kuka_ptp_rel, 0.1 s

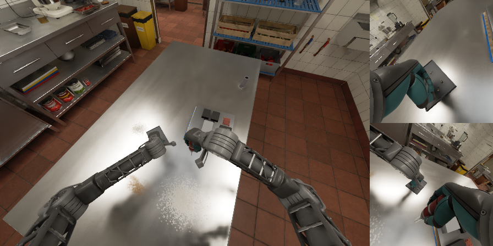R joints 37 30 -47 127 38 -89 28, 432 -34 943, -3 -1 -100, 80 60 -3, 27, tips 15 25 124, 24 66 125, 6 67 125, -10 43 56. L joints 31 34 -58 106 6 -87 78, 519 157 775, 1 2 -100, -92 -39 -2, 0, tips 17 -40 106, 19 -52 108, 6 -44 69, -10 -42 61. Torso joints 327. Base. Head 0 58. Camera 228 0 1476, 52 0 -85, 0 -100 0

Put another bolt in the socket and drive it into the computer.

R: GRIP(12.2)
L: PTP_REL {A1 -0.38, A2 1.73, A3 -0.28, A4 1.46, A5 0.95, A6 2.59, A7 -2.38}
